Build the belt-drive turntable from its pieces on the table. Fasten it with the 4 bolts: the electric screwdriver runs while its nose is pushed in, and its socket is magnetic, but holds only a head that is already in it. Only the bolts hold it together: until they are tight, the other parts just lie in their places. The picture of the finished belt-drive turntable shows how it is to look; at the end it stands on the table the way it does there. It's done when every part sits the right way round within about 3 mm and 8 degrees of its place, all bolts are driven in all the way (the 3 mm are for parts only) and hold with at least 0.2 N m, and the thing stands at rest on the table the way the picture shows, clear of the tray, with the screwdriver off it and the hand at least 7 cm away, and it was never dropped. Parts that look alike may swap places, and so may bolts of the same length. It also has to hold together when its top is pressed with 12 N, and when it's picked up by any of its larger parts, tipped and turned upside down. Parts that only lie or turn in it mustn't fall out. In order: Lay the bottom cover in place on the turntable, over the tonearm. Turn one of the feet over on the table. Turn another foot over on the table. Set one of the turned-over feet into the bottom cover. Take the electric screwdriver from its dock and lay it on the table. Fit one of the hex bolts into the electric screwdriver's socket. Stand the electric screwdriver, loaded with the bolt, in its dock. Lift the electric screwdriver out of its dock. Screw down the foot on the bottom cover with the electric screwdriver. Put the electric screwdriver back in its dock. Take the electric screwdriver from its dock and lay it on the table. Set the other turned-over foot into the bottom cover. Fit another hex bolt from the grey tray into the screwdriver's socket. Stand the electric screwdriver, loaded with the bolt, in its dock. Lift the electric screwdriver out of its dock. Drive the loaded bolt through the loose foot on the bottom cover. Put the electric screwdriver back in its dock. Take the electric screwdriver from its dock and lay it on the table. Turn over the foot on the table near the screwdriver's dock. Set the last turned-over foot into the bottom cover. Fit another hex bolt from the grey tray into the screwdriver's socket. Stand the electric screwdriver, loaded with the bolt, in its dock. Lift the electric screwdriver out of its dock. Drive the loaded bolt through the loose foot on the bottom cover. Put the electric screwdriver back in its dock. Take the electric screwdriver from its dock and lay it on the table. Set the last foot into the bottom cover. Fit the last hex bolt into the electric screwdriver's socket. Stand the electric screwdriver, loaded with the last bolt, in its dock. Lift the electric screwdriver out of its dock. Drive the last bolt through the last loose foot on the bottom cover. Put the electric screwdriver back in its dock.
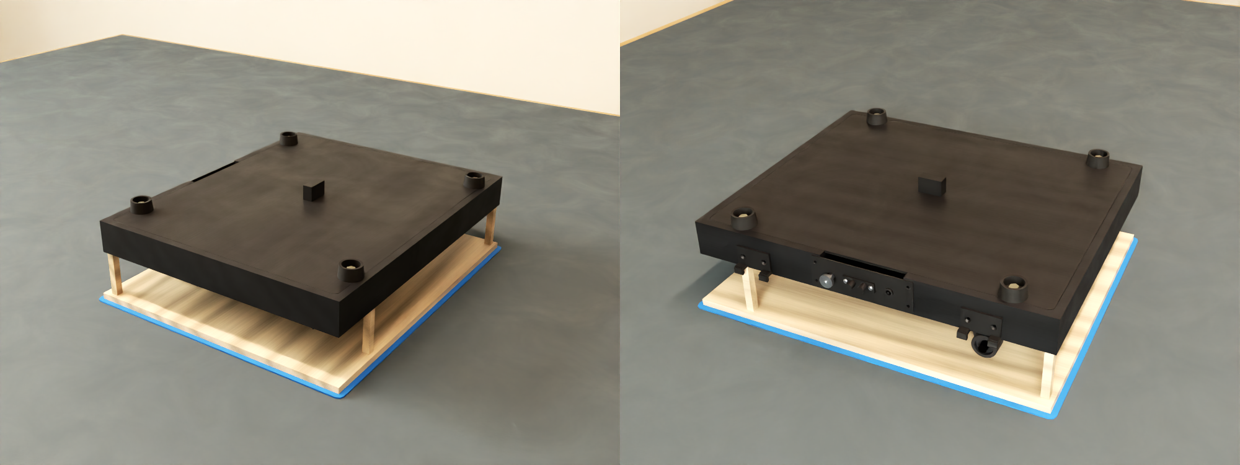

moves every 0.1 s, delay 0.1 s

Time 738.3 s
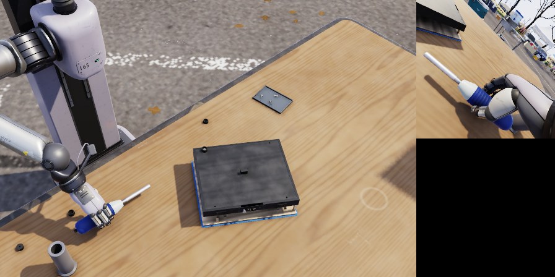C550 R437742391510599511566502425031t513517604i517560605m504560605r489561603e352672433

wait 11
Rr501498500
Rt500517496
Rm499494498
hold
hold
Rt501517496
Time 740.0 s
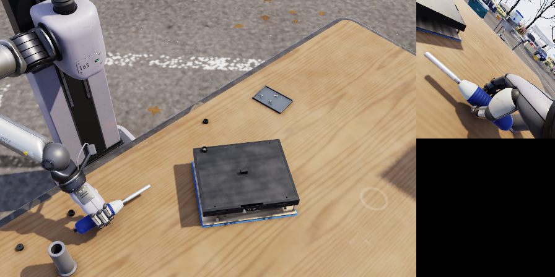C550 R437742391510599511566502425031t513517604i517560605m503560605r490560603e352672433

Rm501495499
hold
hold
Rr500498499
hold
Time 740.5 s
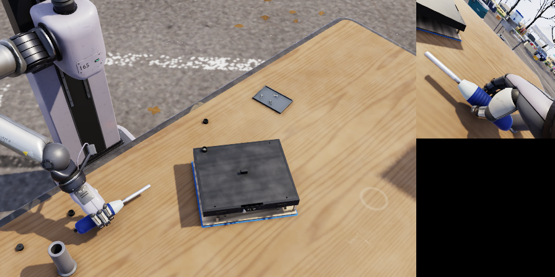C550 R437742391510599511566502425031t513517604i517560605m503560606r490561603e352672433

hold
Rr500499500
hold
R500500501
